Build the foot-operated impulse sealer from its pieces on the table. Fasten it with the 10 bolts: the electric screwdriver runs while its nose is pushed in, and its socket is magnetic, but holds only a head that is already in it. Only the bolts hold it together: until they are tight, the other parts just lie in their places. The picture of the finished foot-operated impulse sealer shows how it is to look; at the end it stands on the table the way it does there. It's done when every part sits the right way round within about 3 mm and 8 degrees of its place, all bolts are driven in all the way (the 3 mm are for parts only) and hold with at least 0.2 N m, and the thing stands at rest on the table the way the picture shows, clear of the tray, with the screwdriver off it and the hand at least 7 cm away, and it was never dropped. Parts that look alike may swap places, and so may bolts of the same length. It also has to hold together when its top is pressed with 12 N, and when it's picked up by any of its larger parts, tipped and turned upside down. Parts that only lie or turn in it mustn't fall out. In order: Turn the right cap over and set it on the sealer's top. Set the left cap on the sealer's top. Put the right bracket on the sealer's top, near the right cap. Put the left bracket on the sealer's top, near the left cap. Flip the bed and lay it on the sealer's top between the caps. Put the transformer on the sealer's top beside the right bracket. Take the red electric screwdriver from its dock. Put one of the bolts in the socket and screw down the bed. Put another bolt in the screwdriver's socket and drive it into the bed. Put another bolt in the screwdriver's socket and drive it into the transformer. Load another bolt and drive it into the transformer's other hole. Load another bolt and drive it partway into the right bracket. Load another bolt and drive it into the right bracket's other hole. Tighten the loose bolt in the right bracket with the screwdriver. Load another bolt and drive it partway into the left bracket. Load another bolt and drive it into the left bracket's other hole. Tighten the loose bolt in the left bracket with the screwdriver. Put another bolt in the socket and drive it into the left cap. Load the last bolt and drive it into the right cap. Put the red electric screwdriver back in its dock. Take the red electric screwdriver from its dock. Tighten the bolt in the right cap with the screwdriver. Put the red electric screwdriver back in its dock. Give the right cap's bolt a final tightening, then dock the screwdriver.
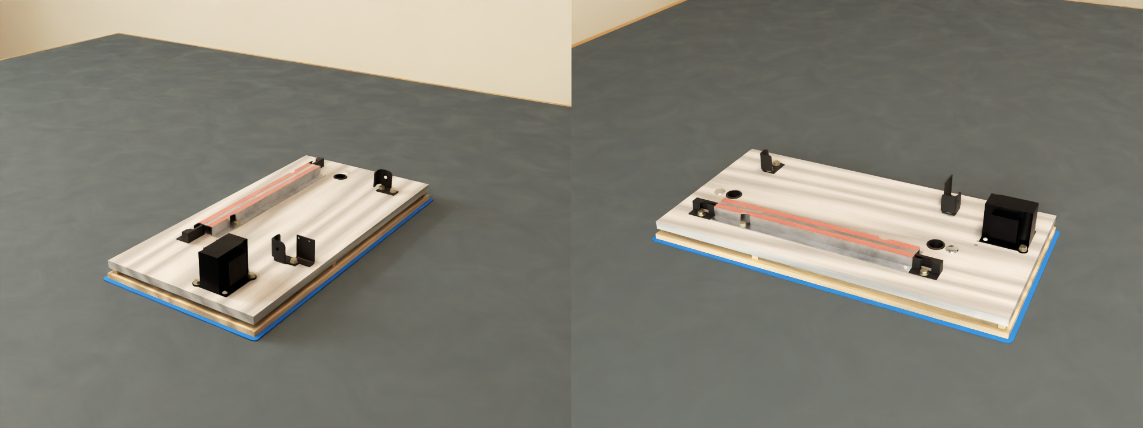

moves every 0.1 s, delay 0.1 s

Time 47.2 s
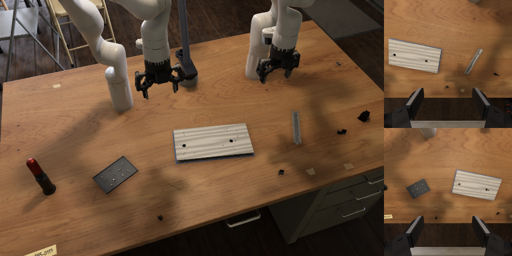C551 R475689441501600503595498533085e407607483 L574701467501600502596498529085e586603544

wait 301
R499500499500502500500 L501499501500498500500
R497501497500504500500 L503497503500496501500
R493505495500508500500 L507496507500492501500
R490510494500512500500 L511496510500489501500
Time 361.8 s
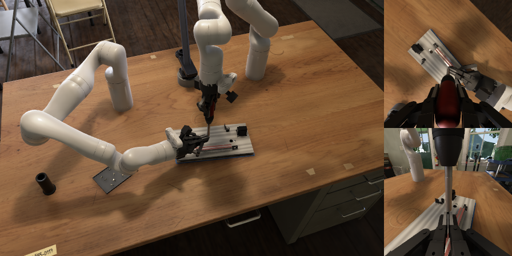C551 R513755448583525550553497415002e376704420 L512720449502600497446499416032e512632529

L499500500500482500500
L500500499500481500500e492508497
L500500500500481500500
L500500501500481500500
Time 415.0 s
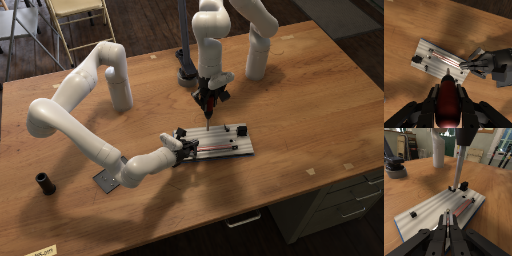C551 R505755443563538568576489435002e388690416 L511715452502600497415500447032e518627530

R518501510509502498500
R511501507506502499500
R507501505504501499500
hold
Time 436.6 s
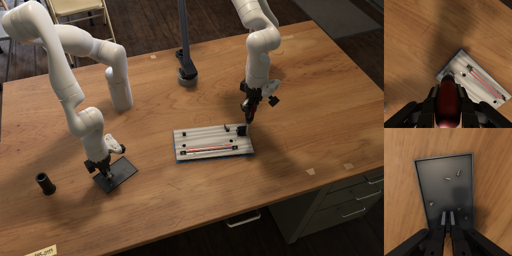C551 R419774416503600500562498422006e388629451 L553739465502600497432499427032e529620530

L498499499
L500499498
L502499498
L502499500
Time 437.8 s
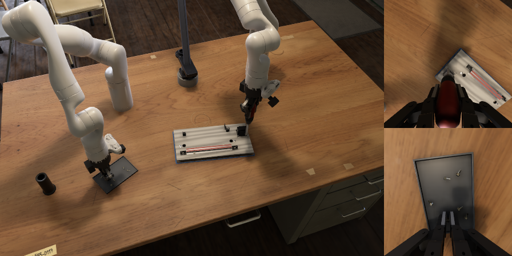C551 R419774416503600500562498422006e388629451 L552739464502600498432500427032e528620529

hold
hold
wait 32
R500500499 L500500500
R501499498
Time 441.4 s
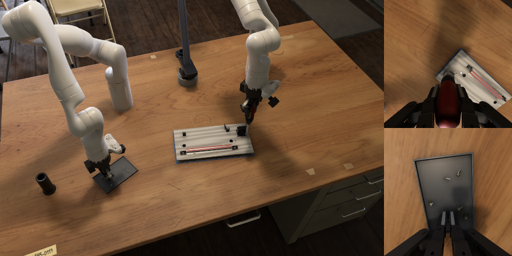C551 R419774416503600500562498422006e388629451 L552739465502600498432500427032e528620529

R502499498 L500501500
R503500498
R502501497 L500501501
R501501497
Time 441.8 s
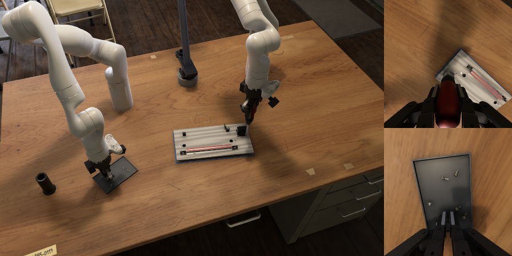C551 R419773415503600500562498422006e388629451 L552739464502600498432500427032e528620529

R501501499 L499501500
R501501500
L500502500
R500501500500500500514 L501503500
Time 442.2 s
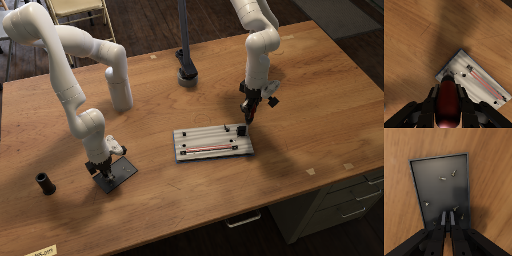C551 R420774414503600500562498422006e388630450 L552739465502600498432500427032e528621529

R500501500500500500506 L500504500
L500505501
R499500501 L500505501
R499497500 L500505501499500500500e496503498
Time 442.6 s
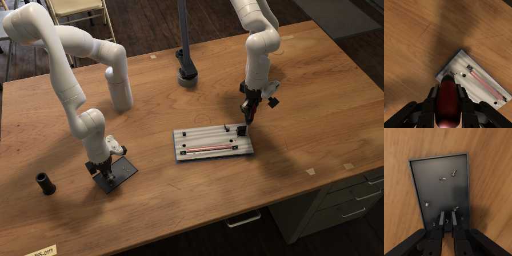C551 R420774414503600500562498422012e388630450 L552740465502600498432500427032e528621529

R499495500500499500500 L500505500
R498494498500497500500
R496494496500495500500
R494494493500494500497 L501504499
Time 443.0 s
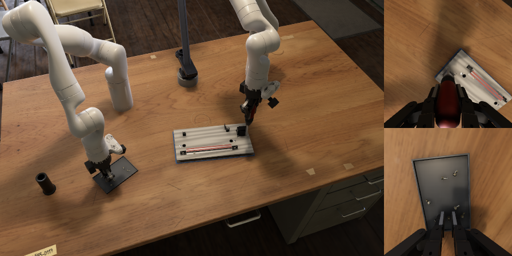C551 R419772414503600500564498423012e388629451 L552741465502600497432499427032e527621529

R492496493500493500506 L501504500
R493498494500494500500 L500504500
R496499496500495500500
R497500498500497500500 L500504500
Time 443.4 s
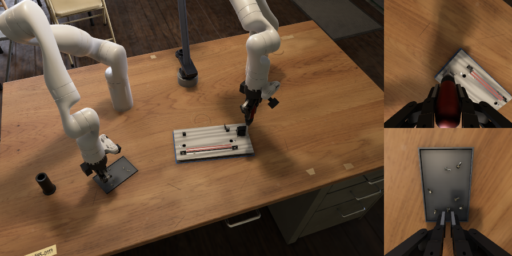C551 R417770412503600500571498429008e384630452 L552741465501600497432499427032e527621529

hold
hold
L501504500
hold
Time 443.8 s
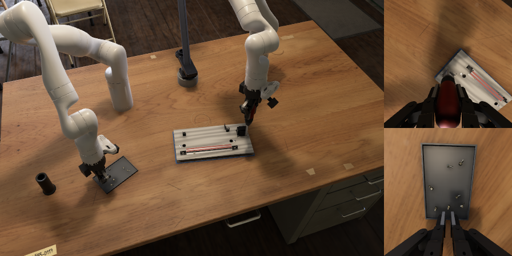C551 R416770411503600500573498431008e383630452 L552741465502600497432499427032e527621529

hold
hold
hold
L500506500
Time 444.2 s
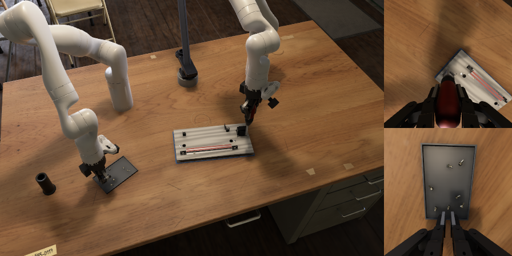C551 R416770411503600500573498431008e383630452 L552741464502600497432499427032e527621529

hold
hold
hold
L500506500
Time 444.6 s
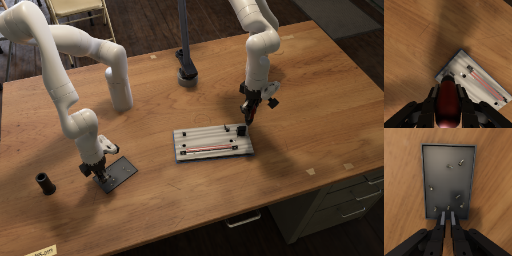C551 R416770411503600500573498431008e383630452 L552741464502600497432499427032e527621528

L500506501
hold
L500506501
hold
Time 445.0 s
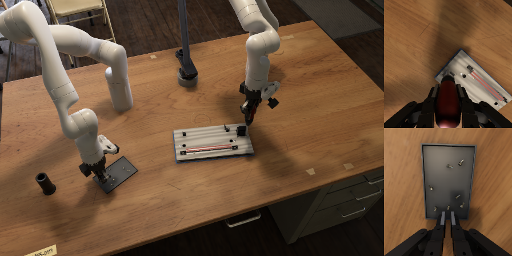C551 R416770411503600500573498431008e383630452 L552741465502600497432499427032e527621529

hold
hold
hold
hold
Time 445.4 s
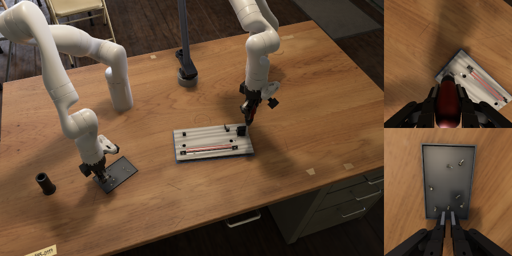C551 R416770411503600500573498431008e383630452 L552741465502600497432499427032e527621529

hold
hold
hold
hold
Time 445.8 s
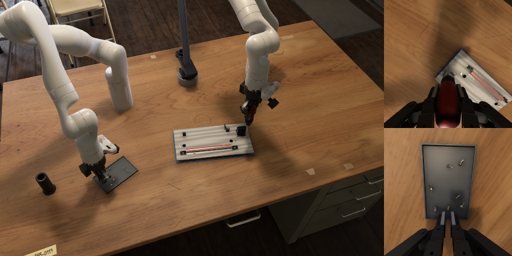C551 R416770411503600500573498431008e383630452 L552741465502600497432499427032e527621529

hold
hold
hold
hold
